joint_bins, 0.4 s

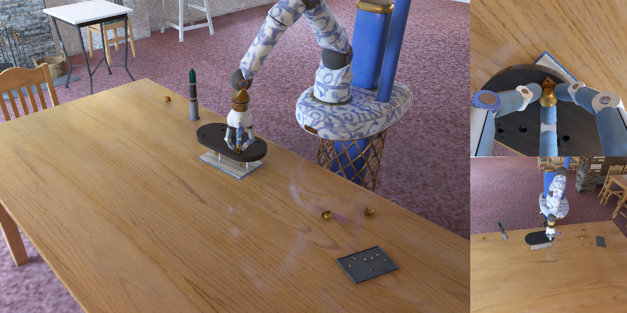R joints -5 37 -22 116 24 30 39, 467 -94 134, 2 -2 -100, 31 -95 2, 15, tips 0 -17 146, 14 8 146, -12 6 147. Torso joints 596. Base. Camera 1385 844 933, -58 -61 -54, -72 69 0

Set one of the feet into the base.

126 130 127 131 127 122 129 0 128 128 128 128 128 128 128 128 128 128 128 128 128
